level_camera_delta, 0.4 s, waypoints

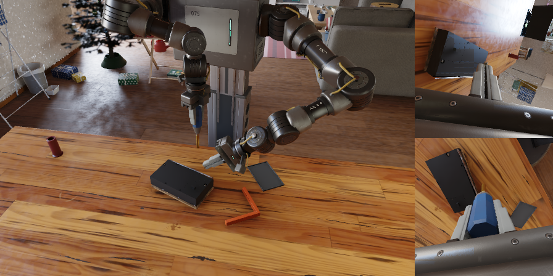R -47 614 894, 0 100 0, 61 0 80, 34. L -10 696 733, -81 58 10, -56 -81 20, 2. Base. Camera 892, -1 62 78, 100 2 0

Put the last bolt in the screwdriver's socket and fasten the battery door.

R500499500500500500466 L495525539449539530498 B500500500
